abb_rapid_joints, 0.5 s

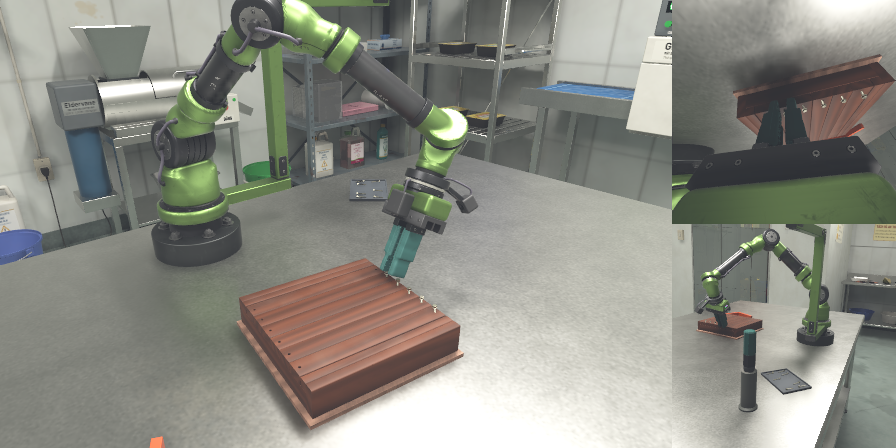R joints -11 43 33 93 -71 90 134, 387 159 63, 1 -46 -89, 99 -13 8, 11. Camera 847 -312 432, -72 56 -41, 62 78 -2
MoveAbsJ [-10.6,43.0,33.1,93.3,-71.4,89.7,134.1], vmax, fine, tool0;
g_MoveTo 10.8;

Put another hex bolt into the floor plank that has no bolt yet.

MoveAbsJ [-11.6,38.3,37.0,99.3,-70.6,85.7,131.7], vmax, fine, tool0;
